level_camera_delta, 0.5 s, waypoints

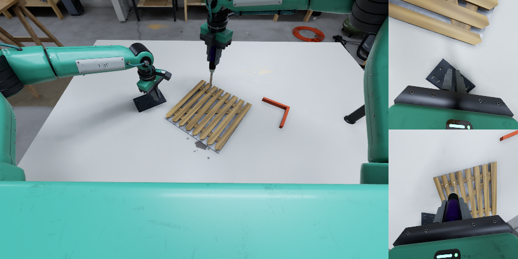R 79 392 576, 1 100 0, 76 -1 -65, 29. L -178 540 508, 6 100 1, -49 4 -87, 7. Base. Camera 601, 0 86 52, 100 0 0

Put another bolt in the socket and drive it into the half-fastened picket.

R499499500500500500471 L432518523500554507501
